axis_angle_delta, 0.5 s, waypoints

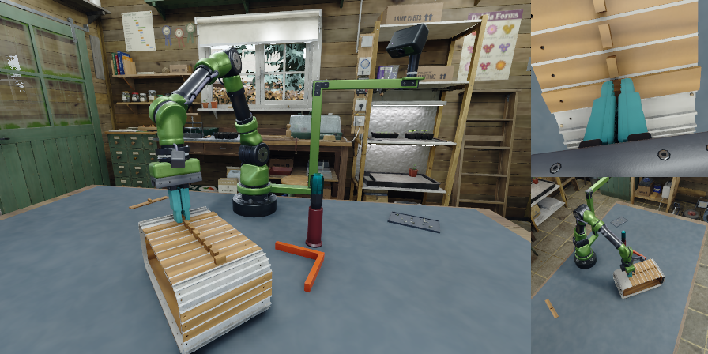R 402 -75 141, 8 9 -99, 72 -69 0, 7. Camera 864 198 366, -95 -17 -26, -18 98 0

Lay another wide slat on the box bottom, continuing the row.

position: 0.2 0.2 -0.4; rotation: -0.72 0.69 0.00 6.3; gripper: 0.0
